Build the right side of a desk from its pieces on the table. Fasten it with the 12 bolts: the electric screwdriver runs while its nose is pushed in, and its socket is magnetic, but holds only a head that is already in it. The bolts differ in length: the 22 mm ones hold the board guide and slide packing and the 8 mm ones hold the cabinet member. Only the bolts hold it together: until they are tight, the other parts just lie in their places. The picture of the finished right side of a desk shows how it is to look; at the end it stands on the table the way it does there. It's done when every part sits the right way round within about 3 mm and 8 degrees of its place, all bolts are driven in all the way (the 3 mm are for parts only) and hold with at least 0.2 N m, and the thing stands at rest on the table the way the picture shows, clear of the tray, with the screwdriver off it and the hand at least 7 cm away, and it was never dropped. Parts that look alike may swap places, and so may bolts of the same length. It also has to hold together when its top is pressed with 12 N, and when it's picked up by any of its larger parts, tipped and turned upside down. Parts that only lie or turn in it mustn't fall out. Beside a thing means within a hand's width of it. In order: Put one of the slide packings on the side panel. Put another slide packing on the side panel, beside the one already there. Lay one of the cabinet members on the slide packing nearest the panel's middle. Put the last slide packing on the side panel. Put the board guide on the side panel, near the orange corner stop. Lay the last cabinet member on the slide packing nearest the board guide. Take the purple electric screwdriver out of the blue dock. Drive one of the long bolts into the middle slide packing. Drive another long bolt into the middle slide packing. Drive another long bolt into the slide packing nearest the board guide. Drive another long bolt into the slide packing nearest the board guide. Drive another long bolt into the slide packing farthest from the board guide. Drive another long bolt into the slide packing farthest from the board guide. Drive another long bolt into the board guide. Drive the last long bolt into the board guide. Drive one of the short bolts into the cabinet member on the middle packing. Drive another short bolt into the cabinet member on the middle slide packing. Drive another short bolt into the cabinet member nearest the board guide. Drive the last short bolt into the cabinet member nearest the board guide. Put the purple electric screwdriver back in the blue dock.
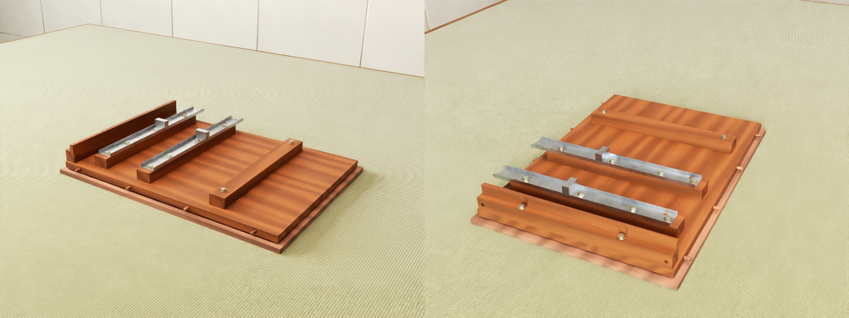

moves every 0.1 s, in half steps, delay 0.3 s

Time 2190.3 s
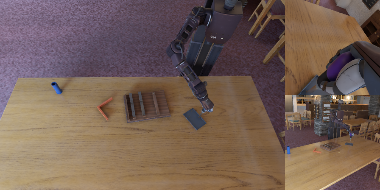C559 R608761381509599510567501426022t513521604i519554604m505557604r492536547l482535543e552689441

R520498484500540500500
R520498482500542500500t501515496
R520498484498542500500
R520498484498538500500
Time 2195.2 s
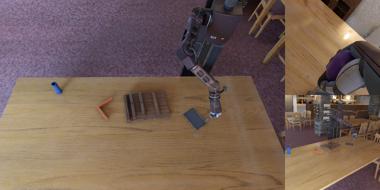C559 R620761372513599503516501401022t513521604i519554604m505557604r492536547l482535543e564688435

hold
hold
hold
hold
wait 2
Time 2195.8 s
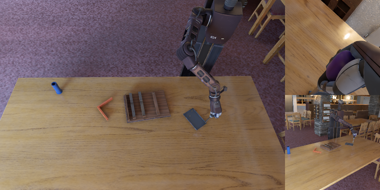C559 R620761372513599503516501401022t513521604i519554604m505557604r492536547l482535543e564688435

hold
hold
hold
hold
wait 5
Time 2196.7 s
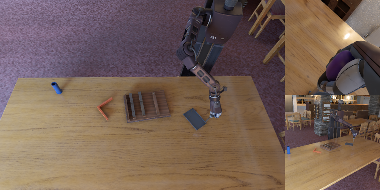C559 R620761372513599503516501401022t513521604i519554604m505557604r492536547l482535543e564688435

hold
hold
hold
hold
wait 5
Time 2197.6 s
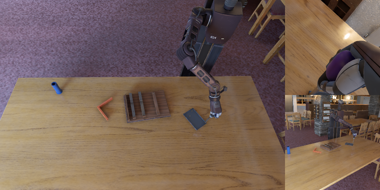C559 R620761372513599503516501401022t513521604i519554604m505557604r492536547l482535543e564688435

hold
hold
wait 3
Rt501515496
hold
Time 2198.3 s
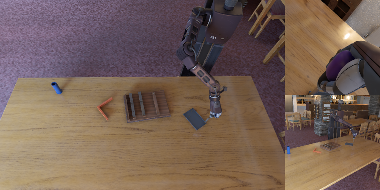C559 R620761372513599503516501401022t513521604i519554604m505557604r492536547l482535543e564688435

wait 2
R502496502
R502494502
R502492502
R502492502
R502490502
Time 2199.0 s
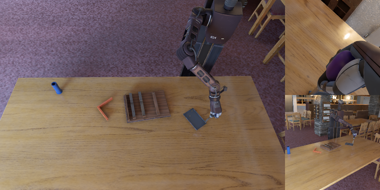C559 R620761372513599503516501401022t513521604i519554604m505557604r492536547l482535543e564688435

R498488500500500498500
R494488498500500496500
R492490494502500494500
R488490492502500492500
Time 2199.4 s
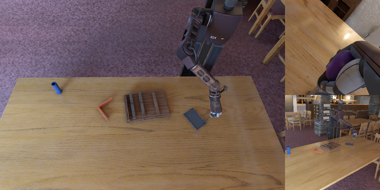C559 R620759372514599503516501401022t513521604i519554604m505557604r492536547l482535543e564687435

R486490490502500490500
R484492490502500490500
R490494494500500492500
R494496496500500494500
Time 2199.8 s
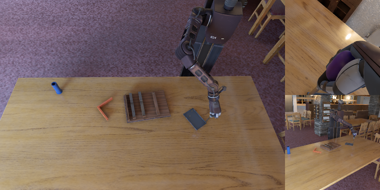C559 R617758371519598504516501401022t513521604i519554604m505557604r492536547l482535543e561687436

hold
hold
hold
hold
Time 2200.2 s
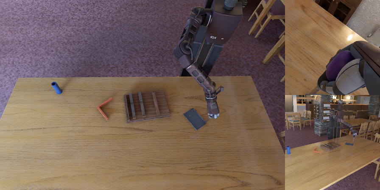C559 R616757369524597505516501401022t513521604i519554604m505557604r492536547l482535543e560687437

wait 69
Rt500515496
hold
hold
Rt501515496
hold
hold
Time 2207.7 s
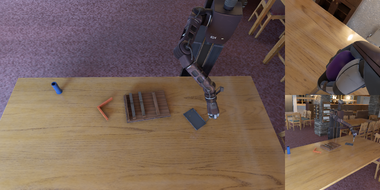C559 R616757369523597505516501401022t513521604i519554604m505557604r492536547l482535543e560687437

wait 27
Rt502515496
hold
hold
Rt501515496
hold
hold
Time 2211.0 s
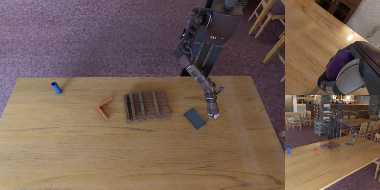C559 R616757369523597505516501401022t513521604i519554604m505557604r492536547l482535543e560687437

hold
Rt500515496
hold
R500496502500502500500
R500496504498506500500
R498498506498512498500
R496500508498520496500
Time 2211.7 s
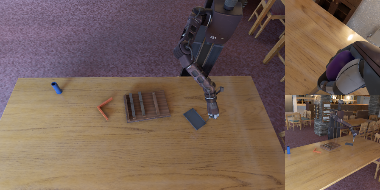C559 R616757369524597505516501401022t513521604i519554604m505557604r492536547l482535543e560687437

R492500510498526494500
R492496512496532494500t501515496
R488496514496538492500e484518512
R488498512496540490500i500495498
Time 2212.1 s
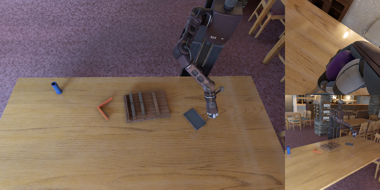C559 R614757370527596500501499400022t513521604i519554604m505557604r492536547l482535543e558689438

R488498512496538490500
R490500512498536490500
R486498512498536488500
R486498510500536488500
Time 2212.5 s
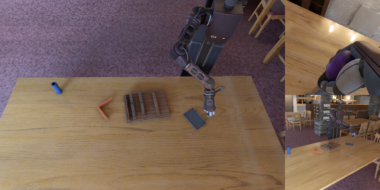C559 R612757372531595491478498402022t513521604i519554604m505557604r492536547l482535543e555693441

R486498510500536488500e496512504
R488500510502538488500
R488500510502536488500
R488500510502534488500
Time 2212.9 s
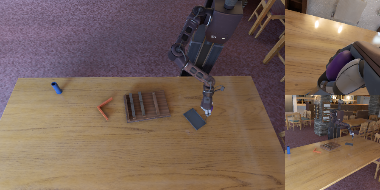C559 R609757373536592482455500411022t513521604i520554604m505557604r492536547l482535543e553697443

R486500512502534486500
R486500512504536486500
R486500512504536486500e500510504
R486502512504536484500
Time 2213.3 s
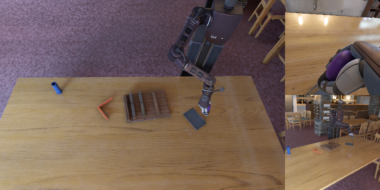C559 R606758375539589474435506424022t513521604i520554604m505557604r492536547l482535543e552700444

R484504512504534482500
R482508514504532480500
R478510516502530478500
R472514520500528474500
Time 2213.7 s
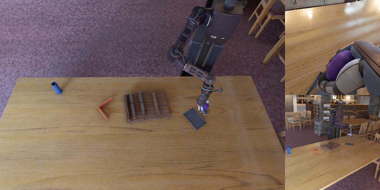C559 R602758377541585467420516442022t513521604i520554604m505557604r492536547l482535543e552703445

R468518522498526470500e465518535
R466520525498526468500
R468522522500524468500
R472520520502524470500
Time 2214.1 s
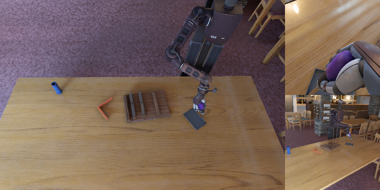C559 R597761380548577458414531459022t513521604i520554604m505557604r492536547l482535543e547707451

R474524520502522468500
R474526520503522466500t502514496e479538550
R474528520503522466500e485548558
R472530518503520466500
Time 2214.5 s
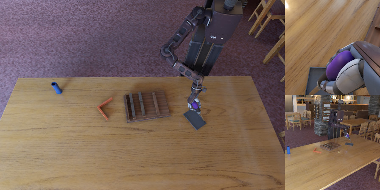C559 R591766384557564449419552474022t513522604i520554604m505557604r492536547l482535543e541711458

R476526516504518468500e491536548
R482524516504516472500
R488518512504512478500
R490512508502508484500
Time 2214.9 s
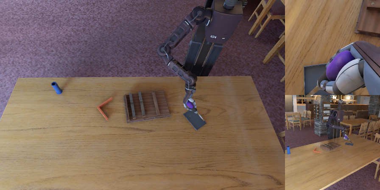C559 R586771387563553444429568485022t513522604i520554604m505558604r492536547l482535543e538719468

hold
R498502504502502496500
Rm500491497
R502498502500500500500
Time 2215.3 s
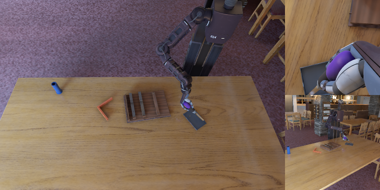C559 R584774388565547441437577491022t513522604i520554604m505558604r492536547l482535543e537722472

hold
hold
hold
hold
hold
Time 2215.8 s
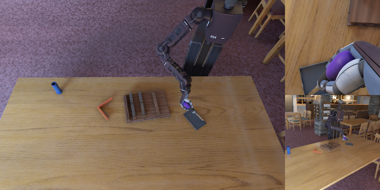C559 R584774388565547441437577491022t513522604i520554604m505558604r492536547l482535543e537722472

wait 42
Rt501514496
Rm500491496
hold
hold
Ri499495499
hold
hold
hold
hold
hold
hold
hold
hold
hold
R502498500
R504500500
R506504500
R508506500
R504510500498498498500
R506510498
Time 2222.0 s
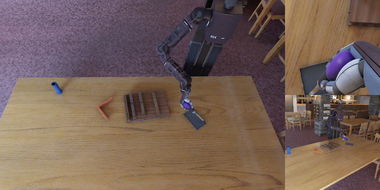C559 R584775388565547441437577491022t513522604i519555604m506558604r492536547l482535543e538722472

R506508500
R510502500
R508500500
R508500498i499494498
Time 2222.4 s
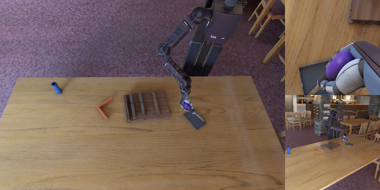C559 R585777388566546441438578490022t513522604i519555604m506558604r492536547l482535543e539723472

R506500496
R506498496
R506498496
R506498498
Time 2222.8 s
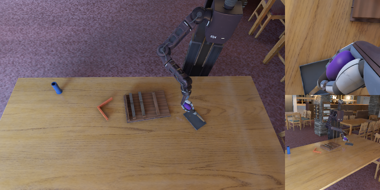C559 R586778387566546441438578490022t513522604i519554604m506558604r492536547l482535543e540724471

R506498496
R506496496
Rm500491497
R506498498
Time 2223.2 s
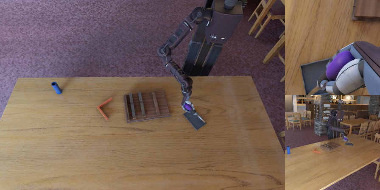C559 R587778386566546441438578490022t513522604i519554604m506558604r492536547l482535543e540724470

hold
R502498502m499491497
hold
hold
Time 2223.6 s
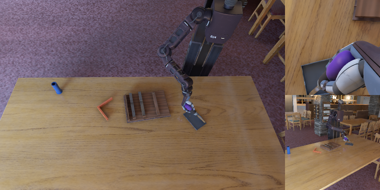C559 R587777386566546441438578490021t513522604i519554604m506558604r492536547l482535543e541724470

hold
hold
hold
hold
hold
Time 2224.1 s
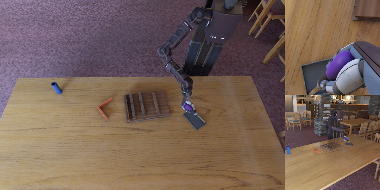C559 R587777386566546441438578490021t513522604i519554604m505558604r492536547l482535543e541724470

R508498502500502502500
hold
R508500500
R506504498502500498500
R498512494502496490500
R490518488504492482500
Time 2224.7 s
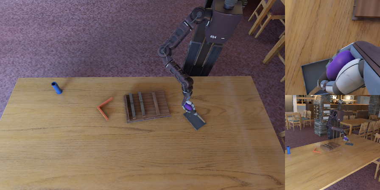C559 R587777386565546440437577491021t513522604i519554604m505558604r492536547l482535543e541724470

R486528496502498474500
R492530510502510472500
R506522524504522480500
R516506522510526490500
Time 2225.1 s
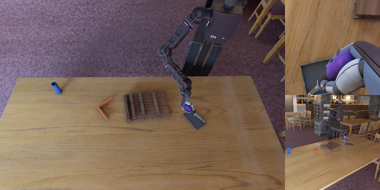C559 R586779385571542443444582490021t513522604i519554604m505558604r492536547l482535543e540724470

R524488514518524502500e518520504
R524474500524516512500t500514496e526516484
R518470488524506514500
R510478478522496510500e523494460
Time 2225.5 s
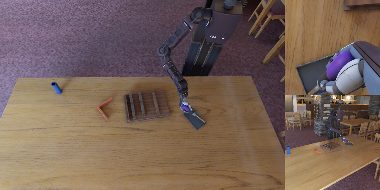C559 R586783388567536435453588501021t513522604i519554604m505558604r492536547l482535543e541728474

R496498478514490496500
R488514484508490484500
R488524496504498476500
R492528508502508474500
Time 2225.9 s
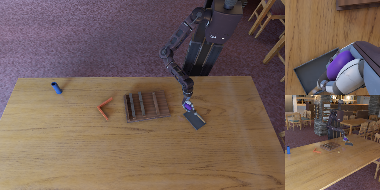C559 R587778386562550440447584515021t513522604i519554604m505558604r492536547l482535543e545727469

R500520520504520480500
R512506524510526490500
R522484516518524504500
R520472502524516512500
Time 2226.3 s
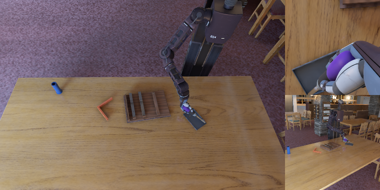C559 R585783386569541440462591517022t514522604i519554604m505557604r492536547l482535543e545730472

R516472488524506514500
R506480480520496510500
R496494478514490498500
R488510484508490486500t499514496
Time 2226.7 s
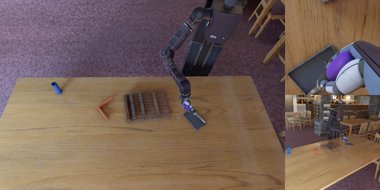C559 R587780388560549436463587533022t513522604i519554604m505557604r492536547l482535543e547728468

R486524496504498476500i499495499
R492528508502508474500
R502520520506520480500
R514506524510526490500e490506518
